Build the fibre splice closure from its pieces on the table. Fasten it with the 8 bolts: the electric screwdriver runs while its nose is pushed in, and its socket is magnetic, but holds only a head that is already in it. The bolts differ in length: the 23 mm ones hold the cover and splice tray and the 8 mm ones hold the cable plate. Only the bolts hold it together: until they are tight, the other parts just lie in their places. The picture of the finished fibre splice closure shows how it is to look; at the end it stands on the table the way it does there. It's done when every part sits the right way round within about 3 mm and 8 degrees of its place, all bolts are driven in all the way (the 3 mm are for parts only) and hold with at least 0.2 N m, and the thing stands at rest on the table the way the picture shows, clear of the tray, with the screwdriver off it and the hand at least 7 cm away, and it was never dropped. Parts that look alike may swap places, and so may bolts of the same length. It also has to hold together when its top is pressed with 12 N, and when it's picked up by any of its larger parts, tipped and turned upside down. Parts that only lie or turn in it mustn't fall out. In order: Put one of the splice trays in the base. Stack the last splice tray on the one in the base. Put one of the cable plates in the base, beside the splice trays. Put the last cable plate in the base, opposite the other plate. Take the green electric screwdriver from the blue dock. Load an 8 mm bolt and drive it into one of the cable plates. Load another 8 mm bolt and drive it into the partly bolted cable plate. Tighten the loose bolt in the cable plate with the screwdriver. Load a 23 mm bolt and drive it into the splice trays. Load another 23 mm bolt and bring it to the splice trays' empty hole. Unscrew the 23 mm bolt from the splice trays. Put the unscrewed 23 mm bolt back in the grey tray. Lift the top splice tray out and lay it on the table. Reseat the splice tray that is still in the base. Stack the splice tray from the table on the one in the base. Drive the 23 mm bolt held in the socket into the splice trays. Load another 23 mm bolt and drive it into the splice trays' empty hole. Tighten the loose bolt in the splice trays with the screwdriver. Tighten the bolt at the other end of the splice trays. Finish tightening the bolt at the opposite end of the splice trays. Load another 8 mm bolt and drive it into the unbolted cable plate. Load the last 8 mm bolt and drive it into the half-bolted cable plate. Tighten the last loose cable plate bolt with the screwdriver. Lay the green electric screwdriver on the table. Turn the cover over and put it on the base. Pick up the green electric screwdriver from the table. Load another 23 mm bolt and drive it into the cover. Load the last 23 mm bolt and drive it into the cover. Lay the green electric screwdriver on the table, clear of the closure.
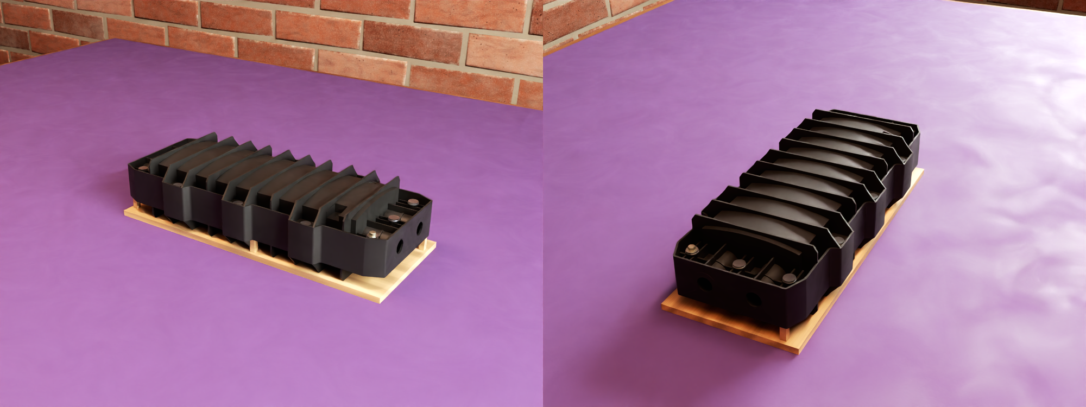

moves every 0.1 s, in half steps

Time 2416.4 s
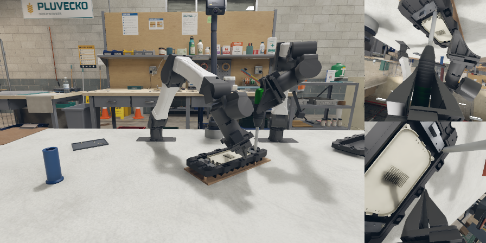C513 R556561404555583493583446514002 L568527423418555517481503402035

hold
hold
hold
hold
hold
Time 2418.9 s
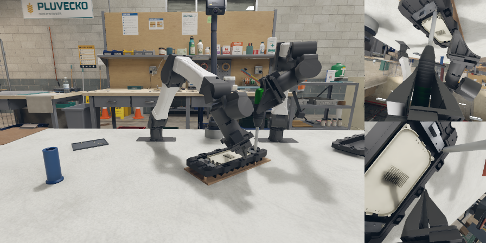C513 R556561404555583493583446514002 L568527423418555517481503402035

hold
L486480498498500512500
L484488494502500510500
L484494492504500510500
L484498492506500510500
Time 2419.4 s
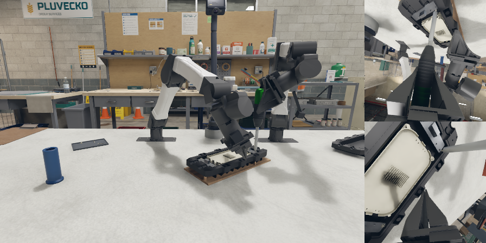C513 R556561404555583493583446514002 L568527423418555517481503402035

L488504492506500508500
L490506492506500506500
L492504494504500504500
L492504494504500504500
L492504494504500504500
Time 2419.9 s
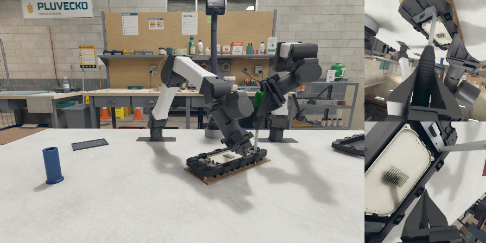C513 R556561404555583493583446514002 L568529422419555519481507402035

hold
hold
hold
hold
hold
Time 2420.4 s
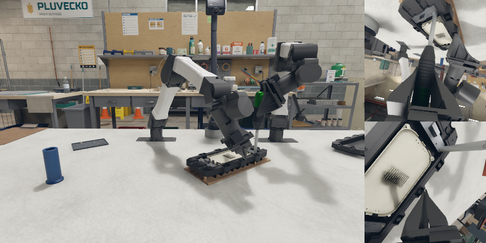C513 R556561404555583493583446514002 L568529422419555519481507402035

hold
hold
hold
hold
hold
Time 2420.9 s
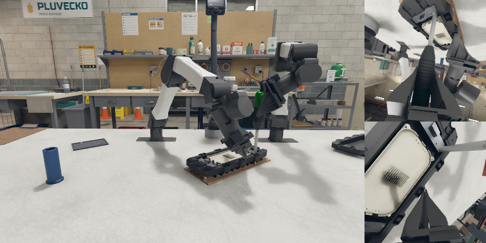C513 R556561404555583493583446514002 L568529422419555519481507402035

hold
hold
hold
hold
hold
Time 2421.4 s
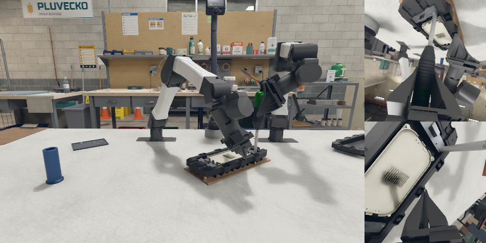C513 R556561404555583493583446514002 L568529422419555519481507402035

hold
hold
hold
hold
hold
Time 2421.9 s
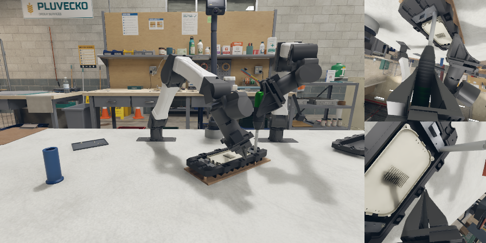C513 R556561404555583493583446514002 L568529422419555519481507402035

hold
hold
hold
hold
hold
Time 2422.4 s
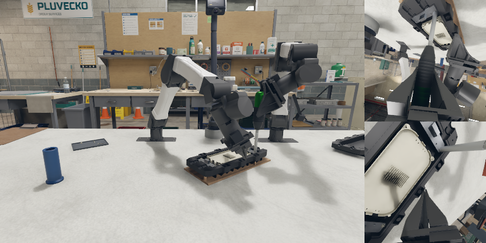C513 R556561404555583493583446514002 L568529422419555519481507402035

hold
hold
hold
hold
hold
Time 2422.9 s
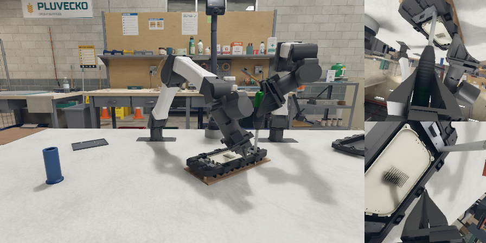C513 R556561404555583493583446514002 L568529422419555519481507402035

hold
hold
hold
hold
hold
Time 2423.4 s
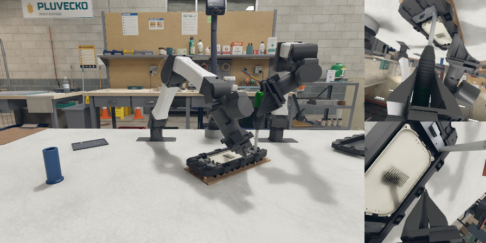C513 R556561404555583493583446514002 L568529422419555519481507402035

hold
hold
hold
hold
hold
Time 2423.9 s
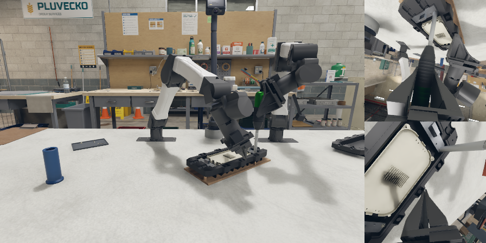C513 R556561404555583493583446514002 L568529422419555519481507402035

hold
hold
hold
L492498496
L492480500496500508500
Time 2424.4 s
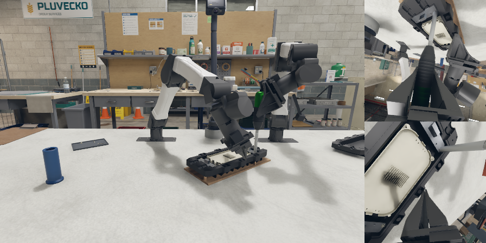C513 R556561404555583493583446514002 L568529422419555519481507402035

L492458504488500512500
L494456500480504512500
L498460494474506508500
L496458496476506510500
L490456498484504512500
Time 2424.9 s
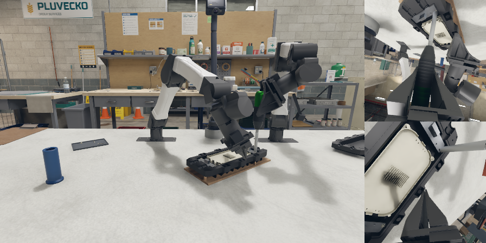C513 R556561404555583493583446514002 L568529422419555519481505402035

L488470494492502512500
L486488492500500508500
L488496490502500508500
L490500490502500506500
L490502490
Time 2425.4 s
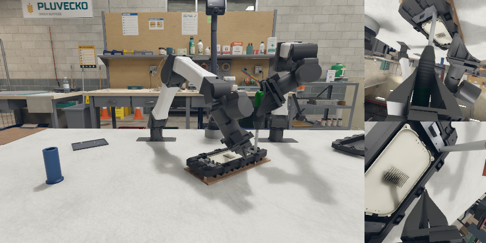C513 R556561404555583493583446514002 L568529422419555520481506402035

L492500490500500504500
hold
hold
hold
hold
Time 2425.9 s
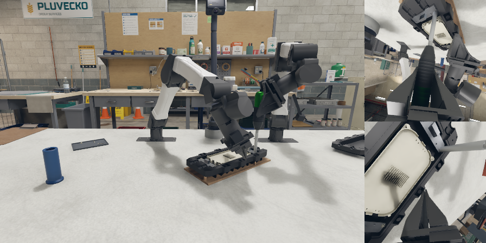C513 R556561404555583493583446514002 L568529422419555520481507402035

hold
hold
hold
hold
hold
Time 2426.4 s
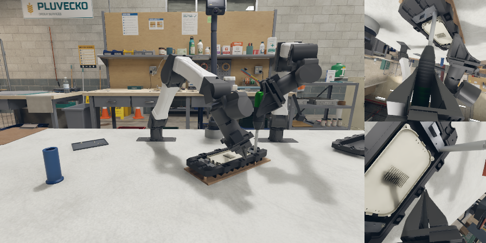C513 R556561404555583493583446514002 L568529422419555520481507402035

hold
hold
hold
hold
hold
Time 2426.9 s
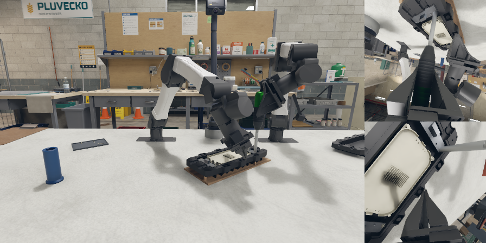C513 R556561404555583493583446514002 L568529422419555520481507402035

hold
hold
hold
hold
hold
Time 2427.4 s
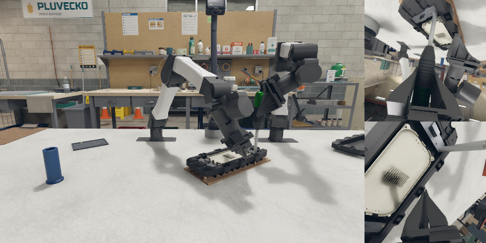C513 R556561404555583493583446514002 L568529422419555520481507402035

hold
hold
hold
hold
hold
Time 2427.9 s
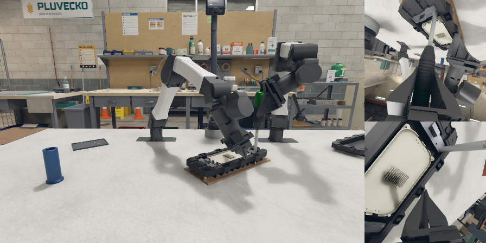C513 R556561404555583493583446514002 L568529422419555520481507402035

hold
hold
hold
hold
hold
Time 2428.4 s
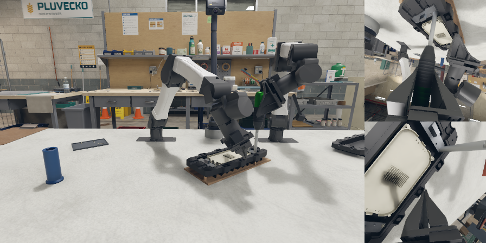C513 R556561404555583493583446514002 L568529422419555520481507402035

hold
hold
hold
hold
hold
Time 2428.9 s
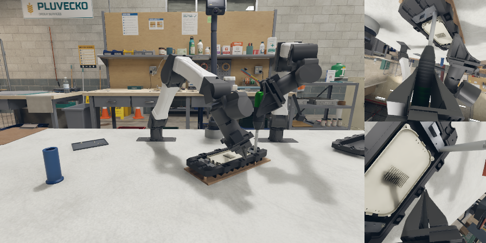C513 R556561404555583493583446514002 L568529422419555520481507402035

hold
hold
hold
hold
hold
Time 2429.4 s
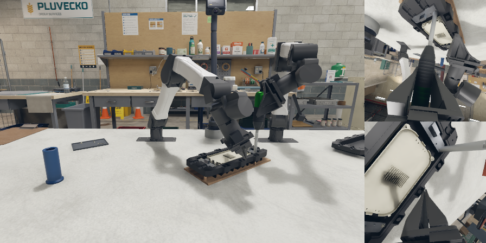C513 R556561404555583493583446514002 L568529422419555520481507402035

hold
hold
hold
L492490494498500506500
L490468500492500510500
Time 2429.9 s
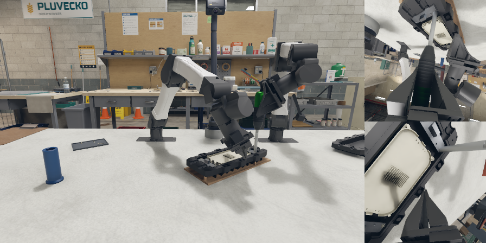C513 R556561404555583493583446514002 L568529422419555520481507402035

L490454502484502512500
L496458498478504510500
L498460494476506508500
L494456498480504510500
L490462498488502512500
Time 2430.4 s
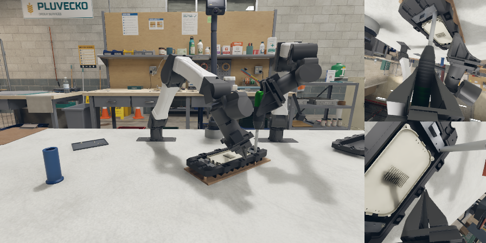C513 R556561404555583493583446514002 L568529423419555519480505402035

L488478494496500510500
L488492492500500508500
L488496492502500506500
L490500492
L492502492
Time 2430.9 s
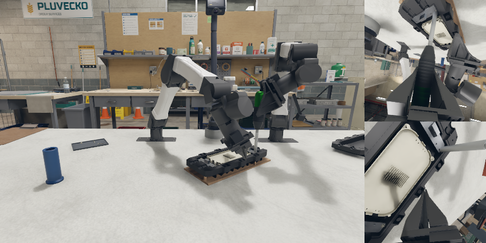C513 R556561404555583493583446514002 L568529423419555520480506402035

L492500492500500504500
hold
hold
hold
hold
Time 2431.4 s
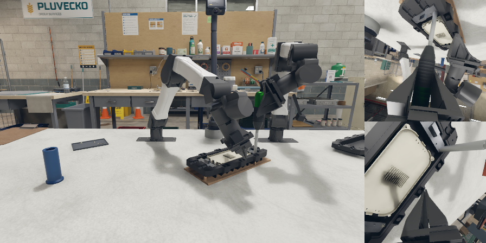C513 R556561404555583493583446514002 L568529423419555520480506402035

hold
hold
hold
hold
hold
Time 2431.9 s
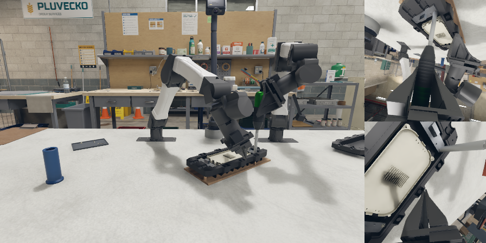C513 R556561404555583493583446514002 L568529423419555520480506402035

hold
hold
hold
hold
hold
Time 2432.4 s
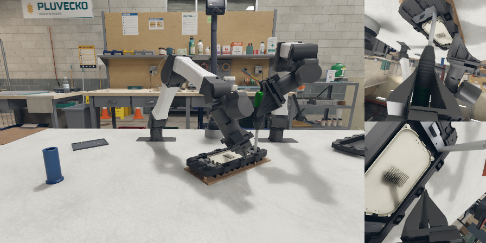C513 R556561404555583493583446514002 L568529423419555520480506402035

hold
hold
hold
hold
hold
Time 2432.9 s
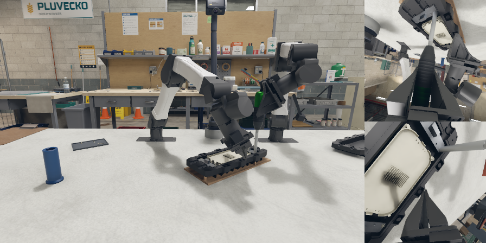C513 R556561404555583493583446514002 L568529423419555520480506402035

hold
hold
hold
hold
hold
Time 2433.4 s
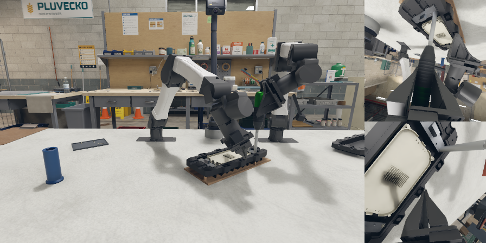C513 R556561404555583493583446514002 L568529423419555520480506402035

hold
hold
hold
hold
hold
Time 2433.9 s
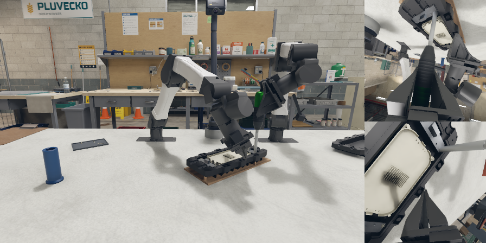C513 R556561404555583493583446514002 L568529423419555520480506402035

hold
hold
hold
hold
hold
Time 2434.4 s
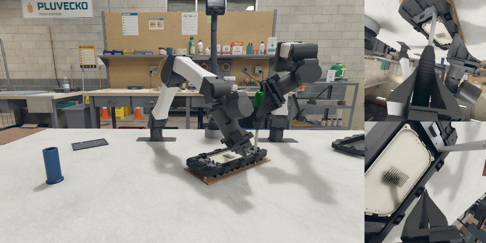C513 R556561404555583493583446514002 L568529423419555520480506402035

hold
hold
hold
hold
hold
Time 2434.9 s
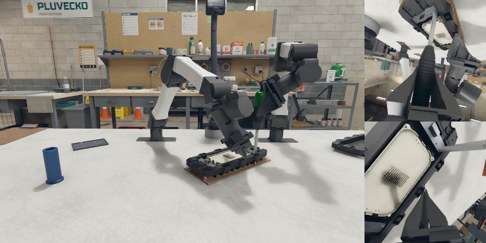C513 R556561404555583493583446514002 L568529423419555520480506402035

hold
L492488494498500506500
L490464502490500512500
L490454502484502512500
L494458498478504508500
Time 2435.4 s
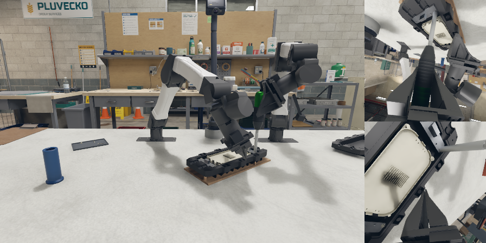C513 R556561404555583493583446514002 L568529423419555520480506402035

L494460496476506508500
L490456498480504512500
L488464498488502512500
L486482496496502510500
L488494494502502508500
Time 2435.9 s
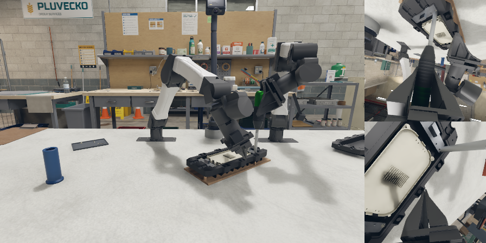C513 R556561404555583493583446514002 L568529423419555520480505402035

L488498494502502506500
L490502492
L492502494
L492500494500500504500
hold
